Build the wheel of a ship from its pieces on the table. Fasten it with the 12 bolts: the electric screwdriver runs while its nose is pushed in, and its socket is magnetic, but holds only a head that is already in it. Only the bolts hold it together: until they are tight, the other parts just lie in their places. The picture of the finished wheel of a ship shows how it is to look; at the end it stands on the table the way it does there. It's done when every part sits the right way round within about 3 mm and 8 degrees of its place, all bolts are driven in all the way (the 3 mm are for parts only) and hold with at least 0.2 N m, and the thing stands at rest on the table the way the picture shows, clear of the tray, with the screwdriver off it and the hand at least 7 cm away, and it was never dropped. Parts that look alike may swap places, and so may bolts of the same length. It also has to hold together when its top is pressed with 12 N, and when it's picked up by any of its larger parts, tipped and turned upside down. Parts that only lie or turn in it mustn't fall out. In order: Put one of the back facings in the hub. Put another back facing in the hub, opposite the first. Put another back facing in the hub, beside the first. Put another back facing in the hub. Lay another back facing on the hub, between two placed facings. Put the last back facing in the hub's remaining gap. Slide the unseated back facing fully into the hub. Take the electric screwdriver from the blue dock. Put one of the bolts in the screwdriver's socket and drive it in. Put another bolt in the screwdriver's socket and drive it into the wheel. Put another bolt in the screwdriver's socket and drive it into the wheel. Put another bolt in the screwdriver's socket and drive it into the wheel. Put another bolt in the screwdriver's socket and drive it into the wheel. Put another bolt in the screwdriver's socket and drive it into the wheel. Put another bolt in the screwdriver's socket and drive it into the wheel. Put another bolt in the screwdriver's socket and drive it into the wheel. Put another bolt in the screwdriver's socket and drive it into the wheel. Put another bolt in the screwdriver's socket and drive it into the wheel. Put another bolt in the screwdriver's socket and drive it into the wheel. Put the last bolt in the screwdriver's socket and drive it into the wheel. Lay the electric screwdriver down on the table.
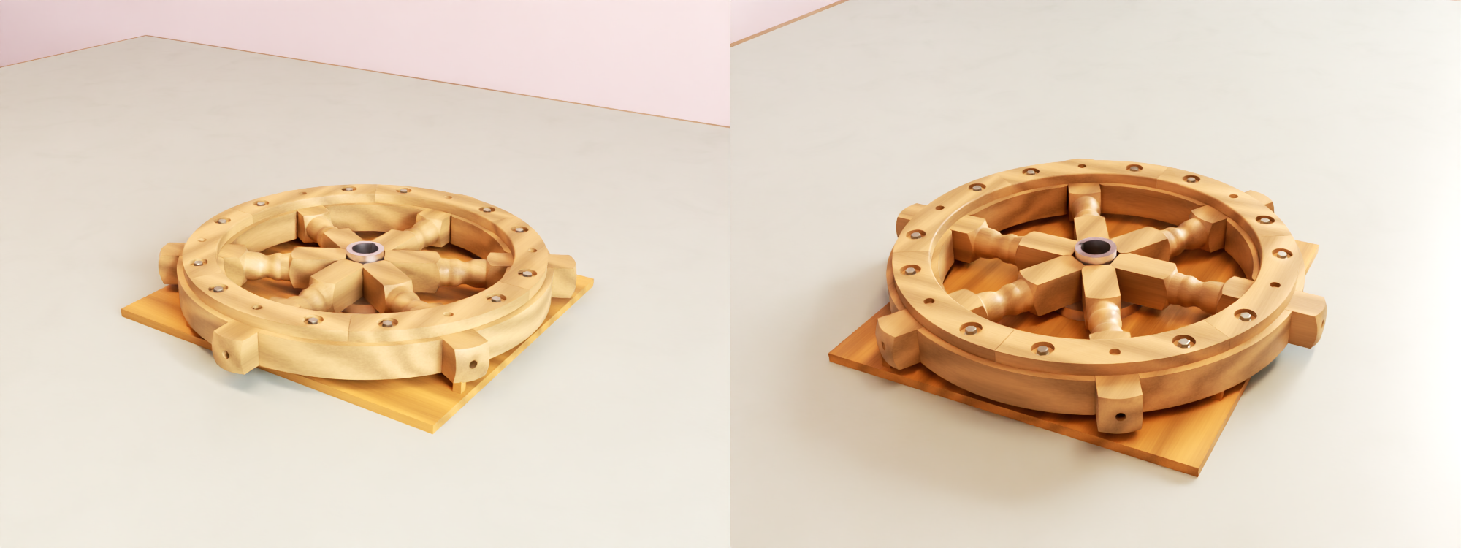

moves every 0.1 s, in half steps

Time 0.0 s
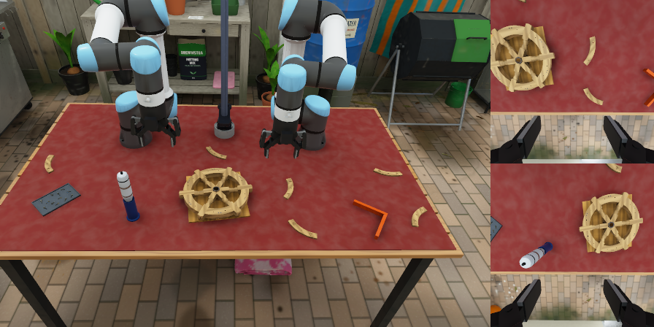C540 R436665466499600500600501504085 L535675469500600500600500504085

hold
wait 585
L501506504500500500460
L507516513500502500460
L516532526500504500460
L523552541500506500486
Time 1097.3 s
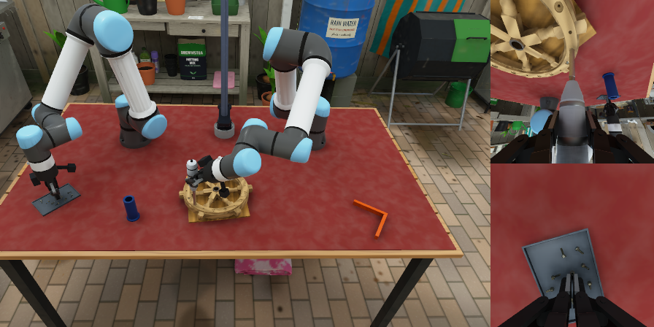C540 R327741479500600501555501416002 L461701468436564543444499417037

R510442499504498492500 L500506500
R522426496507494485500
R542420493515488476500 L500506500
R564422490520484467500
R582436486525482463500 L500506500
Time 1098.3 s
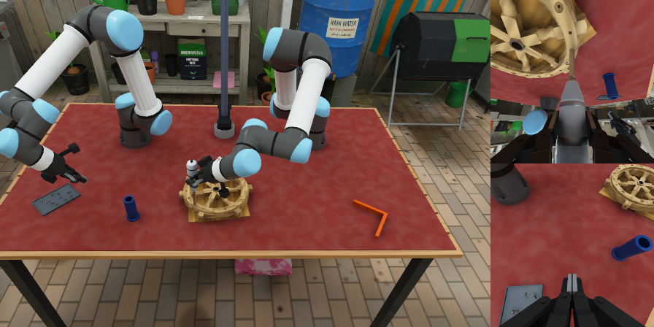C540 R364713473542582539572496431000 L461701468436564543444500417037

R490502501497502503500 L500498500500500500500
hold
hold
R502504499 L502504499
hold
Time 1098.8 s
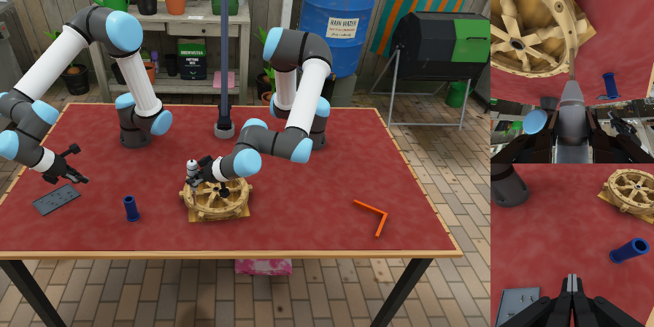C540 R363713473541583537572496430000 L461701468436564543444500417037

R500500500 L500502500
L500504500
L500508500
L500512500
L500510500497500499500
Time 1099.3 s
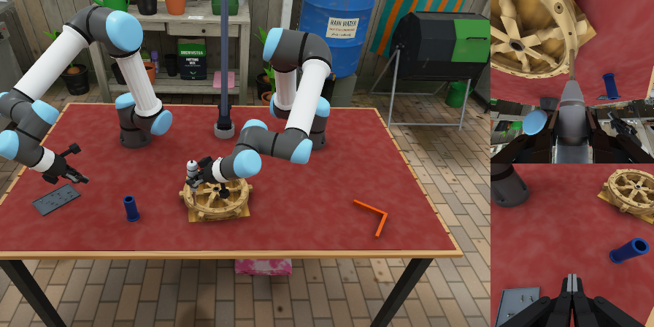C540 R363713473541583537572496430000 L461702468436564543444500417037

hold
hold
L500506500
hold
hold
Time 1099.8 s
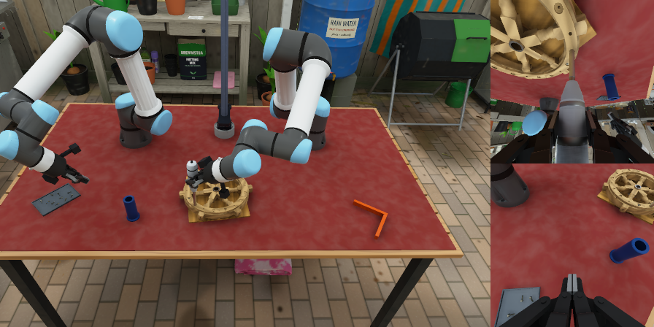C540 R363713473541583537572496430000 L461702468436564543444500417037

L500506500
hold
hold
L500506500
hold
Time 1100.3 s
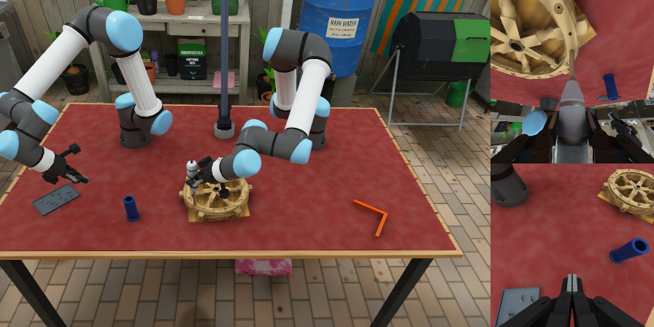C540 R363713473541583537572496430000 L461702468436564543444500417037

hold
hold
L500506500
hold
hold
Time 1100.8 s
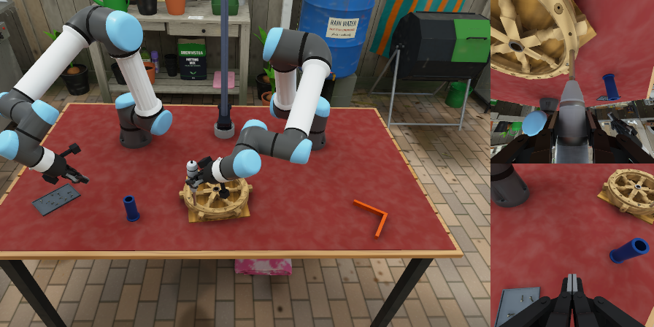C540 R363713473541583537572496430000 L461702468436564543444500417037

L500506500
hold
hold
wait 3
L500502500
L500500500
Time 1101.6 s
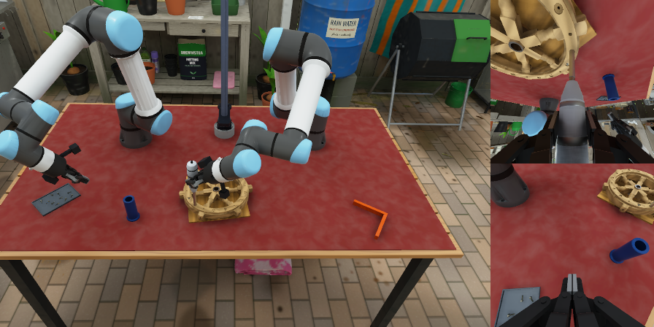C540 R363713473541583537572496430000 L461702468436564543444499417037

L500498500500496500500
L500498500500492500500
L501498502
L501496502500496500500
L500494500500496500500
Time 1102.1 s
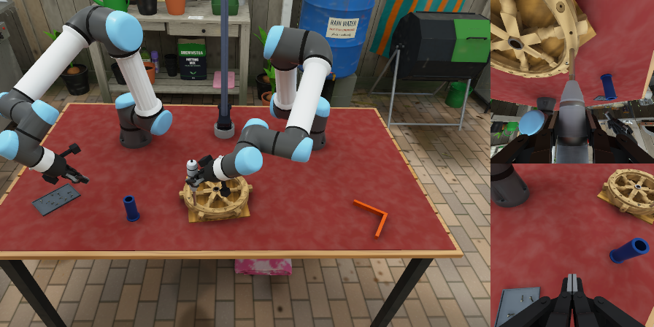C540 R363713473541583537572496430000 L461701468434564540447499415037

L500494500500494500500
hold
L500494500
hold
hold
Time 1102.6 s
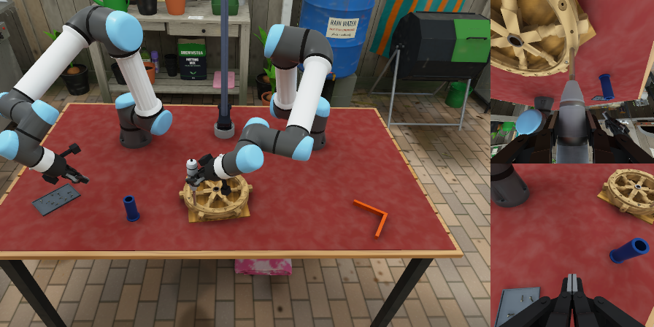C540 R363713473541583537572496430000 L461701468433564538450499414037

hold
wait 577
R498500501500500500514
R488502502499500503510
R472506506494502506500
R449512512488506515500
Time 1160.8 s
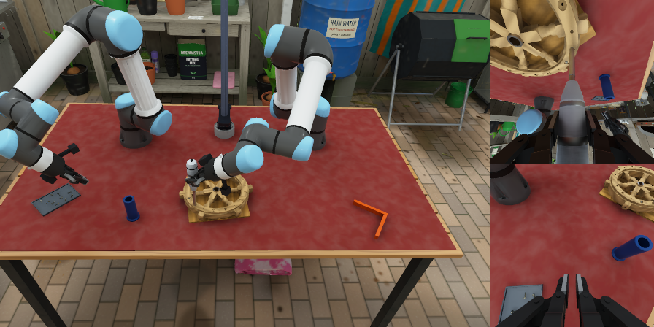C540 R360714474539585535571496430010 L461701468433564538450499414037

R424518514485510522500
R412528514482512526500
R407538514478512529500
R410548515478514533500
R420554514480516533500
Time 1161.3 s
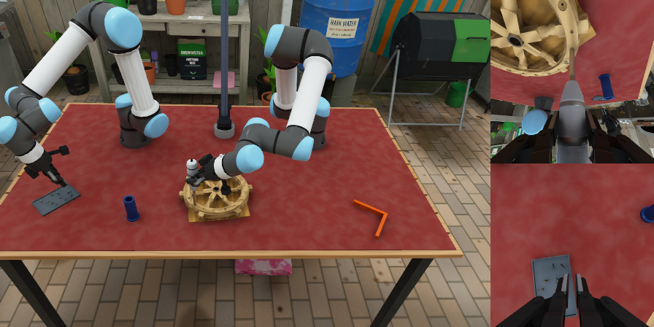C540 R339721477524595518565499424010 L461701468433564538450499414037

R438558511482514532500
R462558505483512529500
R479548501487512524500
R493536498491508516500
R497520499
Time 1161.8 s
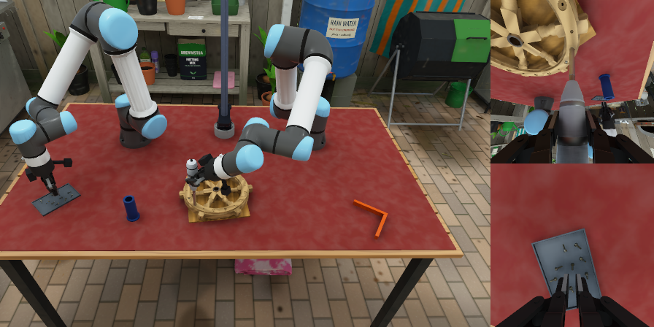C540 R327736479501600502555501416010 L461701468433564538450499414037

R500508500
hold
hold
hold
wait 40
R500504500
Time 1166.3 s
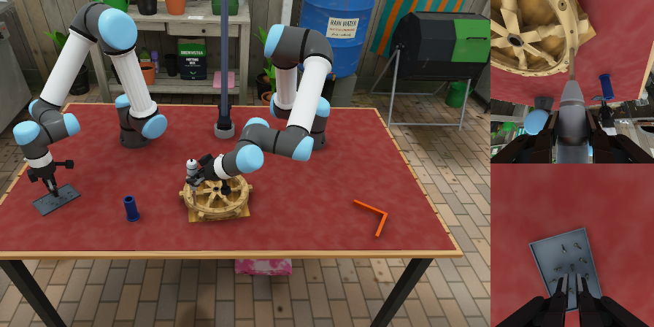C540 R327737479500600502554501416010 L461701468433564538450499414037

R500514500
R500522500
R498522501499500503500
R498516501
R499510498
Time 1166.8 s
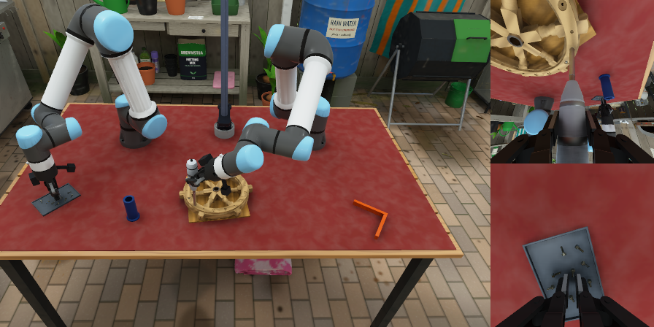C540 R327742479499600501554502416010 L461701468433564538450499414037

R501506497
R500504500
hold
hold
R500500500500500500503
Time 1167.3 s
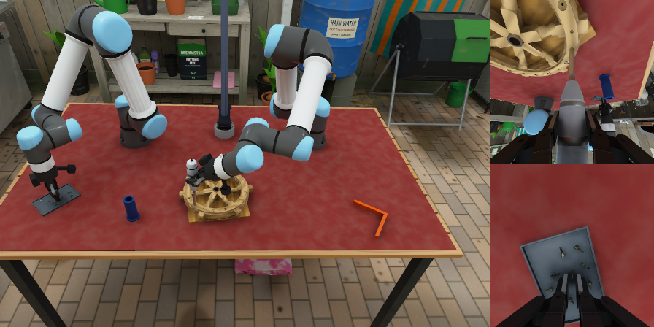C540 R327742479499600501554502416010 L461701468433564538450499414037

hold
R500502500500500500494
hold
hold
hold
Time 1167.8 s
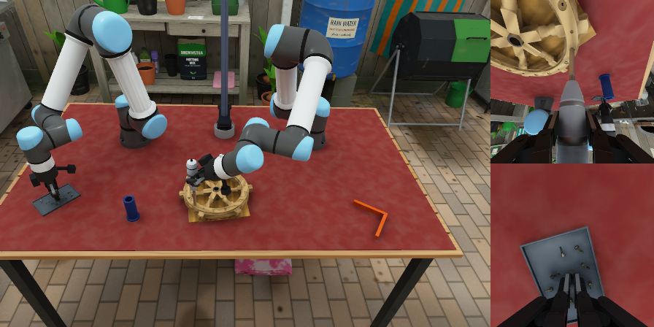C540 R327743479499600501554502416006 L461701468433564538450499414037

hold
hold
hold
hold
hold
R503500501
R505500502
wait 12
R501500502499500498495 L500492500
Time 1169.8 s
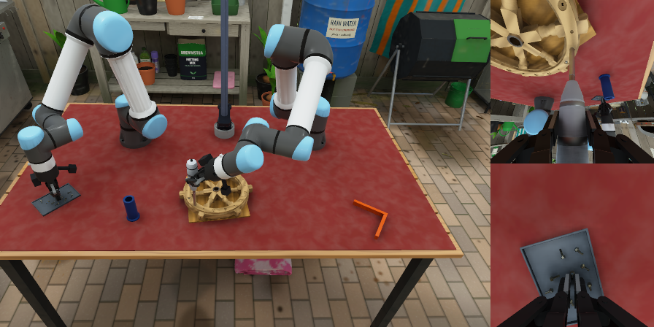C540 R327743479499600501554502416006 L461701468433564538450499414037

L500478500
L494460500
L484444502
L468434505500502500500
L450430507500504500500
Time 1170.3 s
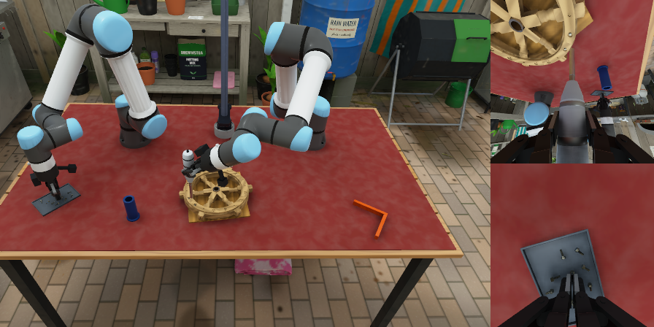C540 R327742479499600501554501416002 L457689469434564538449499414037

R500494500 L435432508500506500500
R500478500 L427436511500506500500
R504456499503498497500 L423440510501506502500
R511434496506494492500 L419446512501506502500
R527420492511490483500 L418450514501506502500
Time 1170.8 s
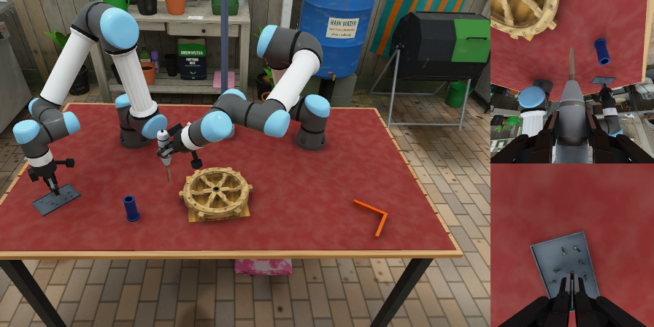C540 R329734479502600502556501417002 L437672472437565542444500417037

R552420490516486473500 L418456514501504502500
R574428486521484465500 L423468510501504502500
R589444483526482461500 L435484508501504502500
R597458480528482460500 L453498506501504502500
R600468482530484460500 L472510504
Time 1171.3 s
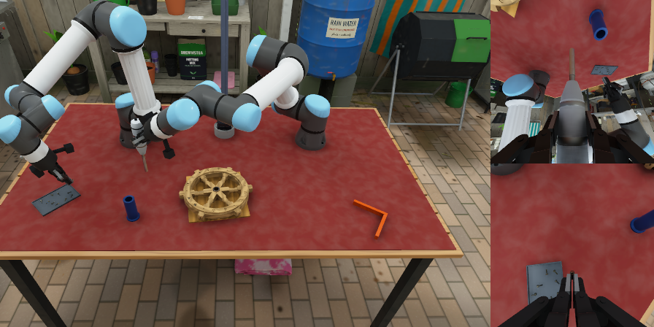C540 R349716475527593524568499427002 L418666475439565546440500420037

R600476483530486460500 L487512500
R605484484530486460500 L497508499
R608488481533488461500
R605490479535490462500
R603492480536490464500
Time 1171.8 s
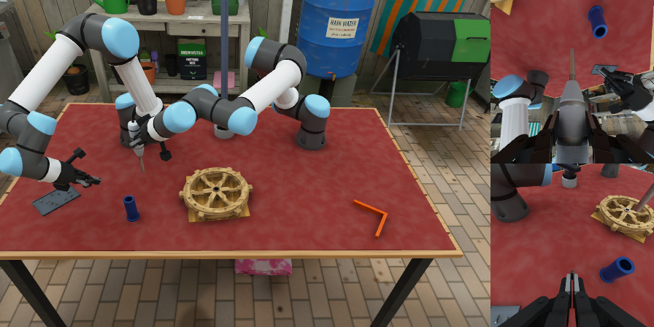C540 R377712471550569553576495435002 L416668475438564545440499420037

R605492484539490465500
R604492488541492466500
R603496491542494468500
R595498498541496473500
R581500507540496475500
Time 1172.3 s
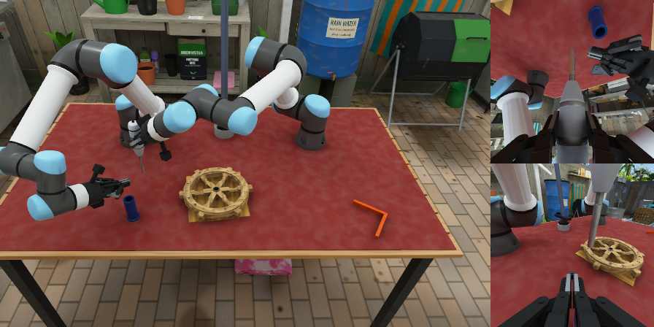C540 R404710468559530575579496439002 L416668475438564545440499420037

R562500514534498482500
R541502515523500488500
R524500513514500493500
hold
R503500501
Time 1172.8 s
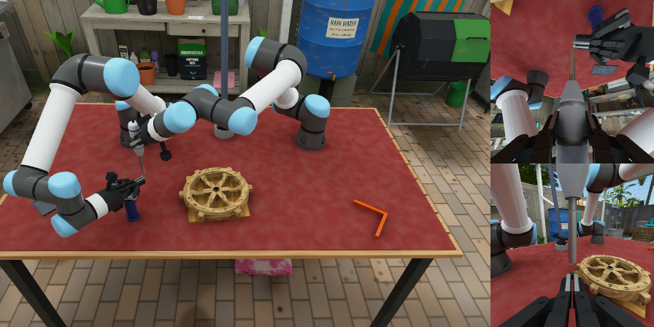C540 R414710471560509580580500440002 L417668475438564545440499420037

hold
hold
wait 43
L499502498
L496508495
L494512494
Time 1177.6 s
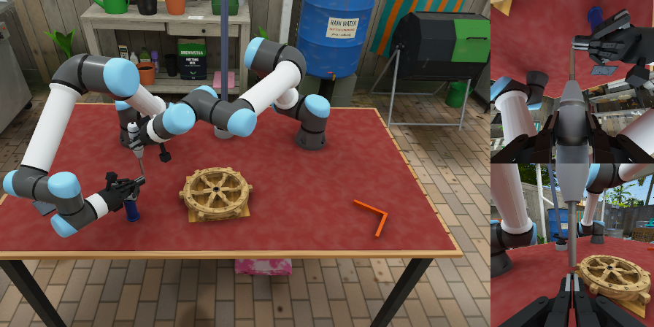C540 R414710471560509580580500440002 L416669474438564546440500420037

L497510497
L499506498
L502504499
L502504499
L501502497
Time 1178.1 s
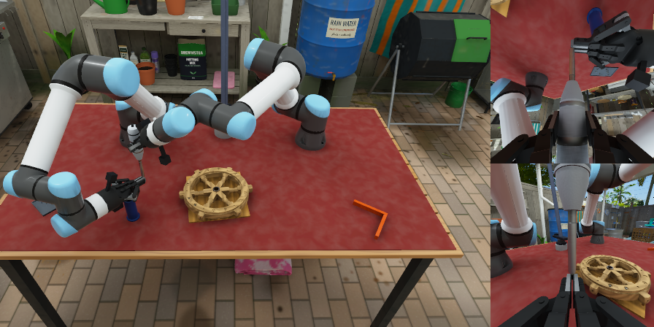C540 R414710471560510580580500440002 L416671474438564546440500420037

L499502498
hold
L499502498497496499500
L499502498497490499500
L500500500498484501500
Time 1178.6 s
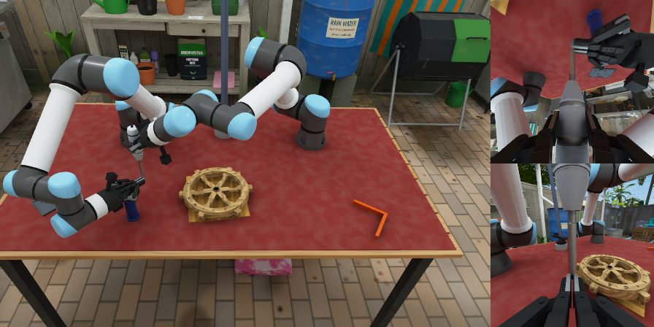C540 R414710471560510580580500440002 L415672473436564542444500417037

L500500500498478501500
L500500500498474501500
L500500500498472501500
L500498500498478501500
L500500500
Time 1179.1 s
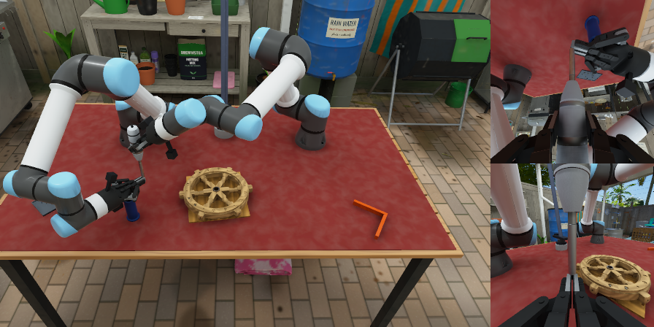C540 R414710471560510580580500440002 L415672474429564528463500407037

L500500500500498500500
L499500498
hold
R500498500 L500500500
hold
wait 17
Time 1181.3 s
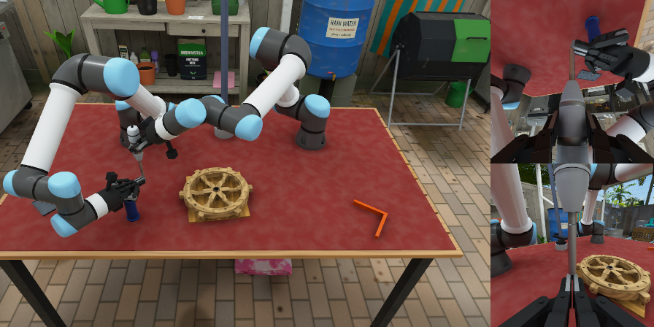C540 R414710471560510580580500440002 L415672473429564528463500407037

hold
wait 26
R500500500500500500514
R500500500500500500504
R497500497 L502494499
R487498488499500498497 L506484500
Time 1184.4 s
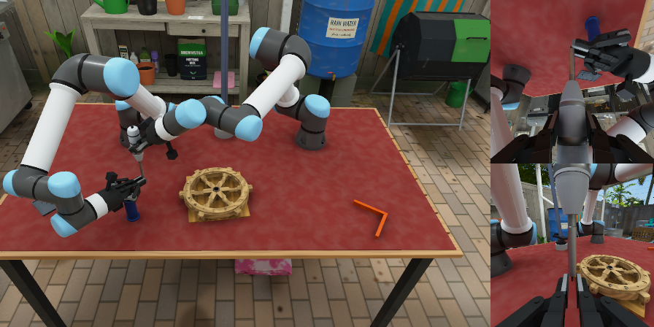C540 R414710471560510579580500440011 L416672473429564528463500407037

R471500478495500498500 L522482496
R452502479485500495504 L547492490500502500500
R438502486475498490500 L571508485500504500500
R431504497464498487500 L585518482500508500500
R434508505455496486500 L591522482500510500500
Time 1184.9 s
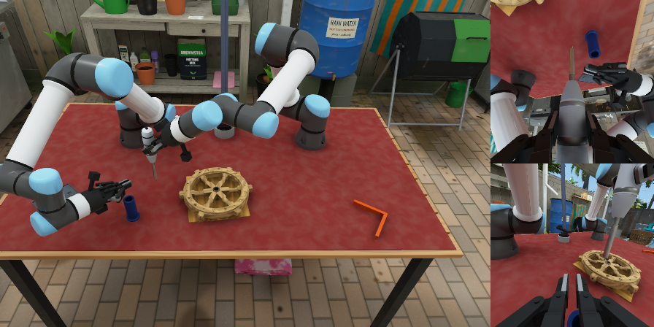C540 R400710467560519577580483442010 L430672471429564529461499408037

R431510510450494486500 L595524481502510499500
R430510512450490486500 L596524483502510499500
R433508513449490488500 L596526483501510497500
R434506517450488492500 L595528481499510498500
R433506520449486495500 L593532480499512498500
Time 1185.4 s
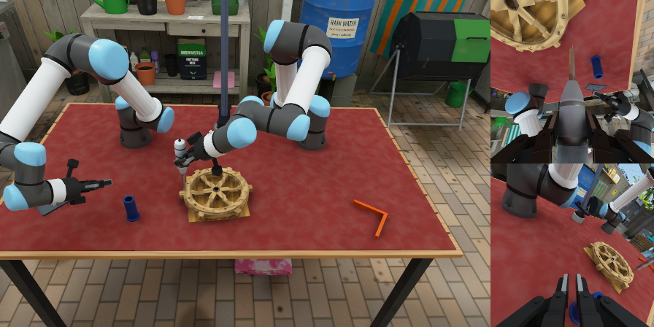C540 R382713471559545567579450464010 L456680466432564535454499411037

R433508520450484497500 L587534482502512499500
R428508519451482498500 L581538484502510499500
R428510517451480500500 L571542485500510500500
R429512517452478502500 L554544489500510500500
R431512516453476504500 L535542492501508497500
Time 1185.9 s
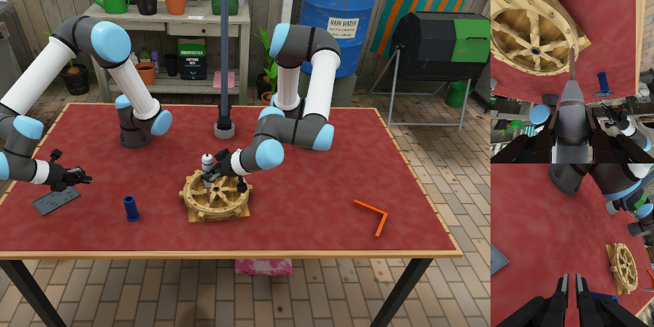C540 R362715475551570550579439503010 L476691462435564541446498416037

R431512516454474508500 L518534496
R429512517455474512500 L508522497500502500500
R432514518457472515500 L502510499
R436520516459472517500
R438526516461470520500
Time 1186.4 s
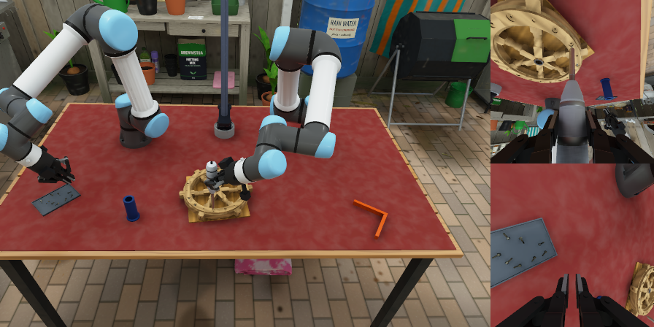C540 R343720480535590528577456545010 L478696461436564543444499417037

R440532515464468524500
R443540514467468527500
R451548511470470530500
R462554507475472530500
R472552506480476526500
